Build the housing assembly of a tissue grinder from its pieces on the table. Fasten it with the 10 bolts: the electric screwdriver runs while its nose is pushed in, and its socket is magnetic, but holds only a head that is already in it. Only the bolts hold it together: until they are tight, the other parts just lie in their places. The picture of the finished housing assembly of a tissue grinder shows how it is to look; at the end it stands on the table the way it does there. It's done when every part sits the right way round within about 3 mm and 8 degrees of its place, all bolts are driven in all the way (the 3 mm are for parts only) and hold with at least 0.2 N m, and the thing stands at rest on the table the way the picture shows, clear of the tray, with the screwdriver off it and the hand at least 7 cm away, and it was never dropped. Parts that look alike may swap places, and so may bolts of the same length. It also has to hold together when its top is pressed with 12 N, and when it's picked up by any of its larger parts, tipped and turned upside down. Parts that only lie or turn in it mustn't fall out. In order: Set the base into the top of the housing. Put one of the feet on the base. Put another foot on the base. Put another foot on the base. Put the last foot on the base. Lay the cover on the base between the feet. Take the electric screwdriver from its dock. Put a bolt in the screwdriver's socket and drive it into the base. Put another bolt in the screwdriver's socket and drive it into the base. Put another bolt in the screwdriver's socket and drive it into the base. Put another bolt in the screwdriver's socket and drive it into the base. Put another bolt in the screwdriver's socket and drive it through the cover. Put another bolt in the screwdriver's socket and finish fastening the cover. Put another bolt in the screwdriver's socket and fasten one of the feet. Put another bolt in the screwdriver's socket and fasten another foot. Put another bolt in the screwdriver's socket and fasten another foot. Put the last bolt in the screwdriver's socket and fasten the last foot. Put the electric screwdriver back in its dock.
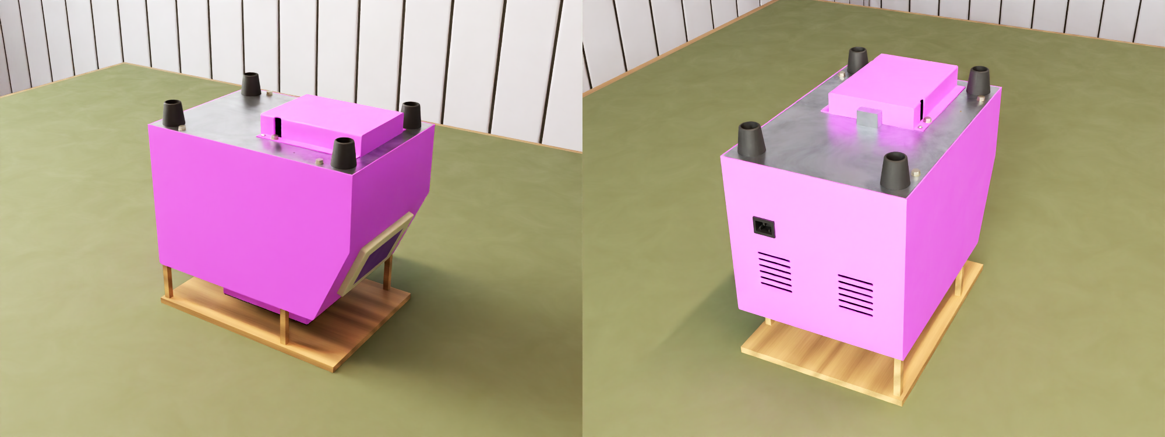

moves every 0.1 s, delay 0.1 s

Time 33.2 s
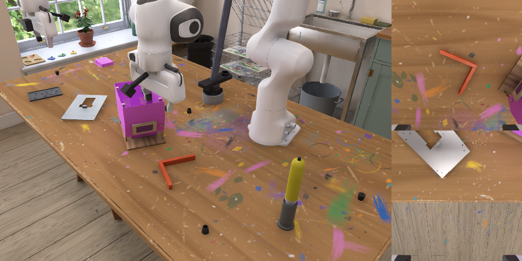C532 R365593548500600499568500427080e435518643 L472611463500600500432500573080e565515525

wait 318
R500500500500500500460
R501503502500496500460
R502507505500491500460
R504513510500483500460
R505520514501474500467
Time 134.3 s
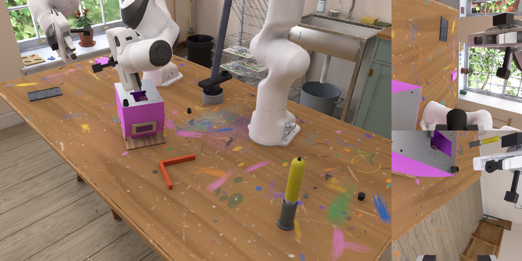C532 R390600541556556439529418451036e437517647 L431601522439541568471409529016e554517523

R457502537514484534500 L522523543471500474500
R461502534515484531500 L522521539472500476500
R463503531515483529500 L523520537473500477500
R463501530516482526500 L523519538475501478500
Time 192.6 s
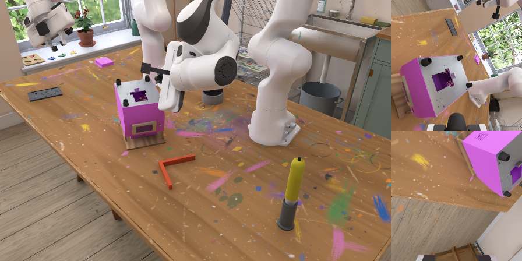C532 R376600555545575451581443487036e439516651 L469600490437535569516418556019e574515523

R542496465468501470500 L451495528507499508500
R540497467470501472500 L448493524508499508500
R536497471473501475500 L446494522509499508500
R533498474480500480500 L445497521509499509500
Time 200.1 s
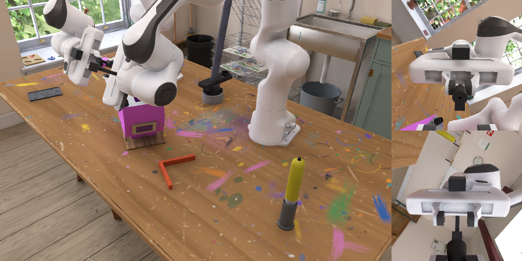C532 R420598514567500426538413533015e429522633 L431598500432507573532413538036e544521514

R521512503515499514500 L534502460480501480500
R534515501522499521500 L535502456477500478500
R541519502528500527500 L535503457476500477500
R543518503529500528500 L533502458477500478500
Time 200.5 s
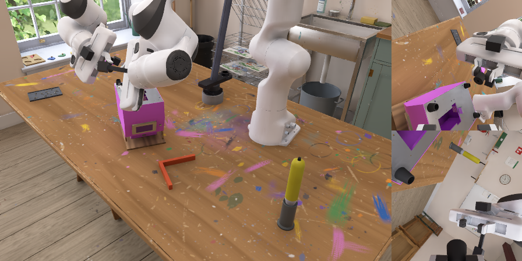C532 R430604515564534431556418512015e437519637 L445599482439545565509422562036e555517516

R539515502526500526500 L528500462479500480500
R534513501524500524500 L525501465481500481500
R532512501521500522500 L524501467482500483500
R531512501519500520500 L523500469483500484500
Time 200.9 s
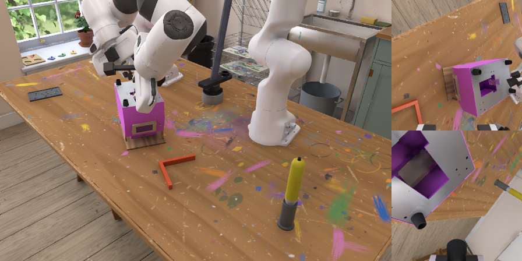C532 R445610516543578454582445484015e446518640 L458600466457577547489444582036e561516518

R530513502519499519500 L523500469484500484500
R530514502520499519500 L525501466483500483500
R530515501520499519500 L527501464482500482500
R525521501518500517500 L526500464482499483500
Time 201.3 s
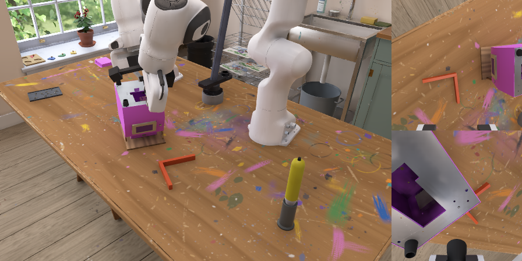C532 R459616517518596480593477472015e447519635 L468600452477594525478470593036e563516519

R518528501514500514500 L524500466482499483500
R511525500509500509500 L519500473486500486500
R507514500504499504500 L513502482491500491500
R503504499 L506502491495500495500
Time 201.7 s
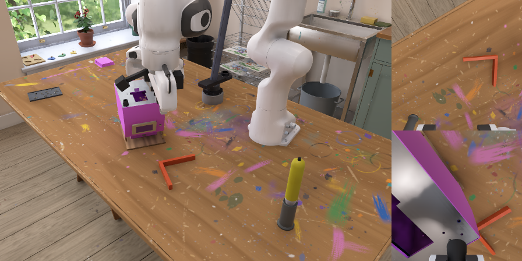C532 R466626517500600499595500470015e446524624 L478600439497600504474496596036e562516518

R502501500500500500500
L500500500
hold
hold
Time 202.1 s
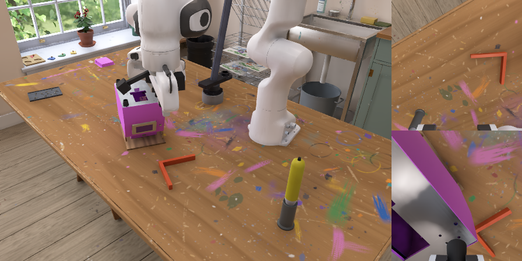C532 R466626517500600499595500470015e446524623 L479600437500600500474499596036e562516518

hold
hold
hold
R500500499
hold
R500500500
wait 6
R500502500
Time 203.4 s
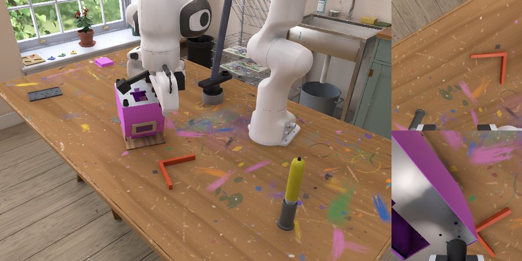C532 R466626516500600499595500470015e446524623 L479600437500600501474499596036e562516518

R501505499
R501507499
R501508499
R501506499
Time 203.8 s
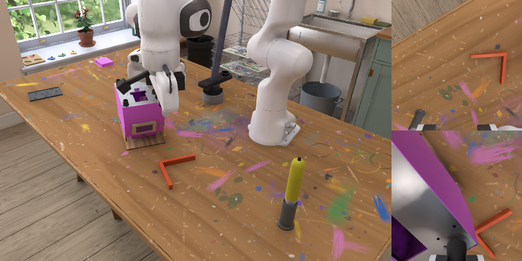C532 R467628516500600499595500470015e445525621 L479600437500600500474500596036e562516518

R501504499
R500501499
R500502500
R500501500
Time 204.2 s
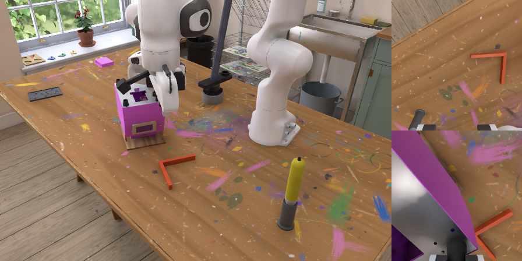C532 R467630516500600499595500470015e445526620 L479600437500600500474500596036e562516518

hold
hold
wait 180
R500500500500500500515
hold
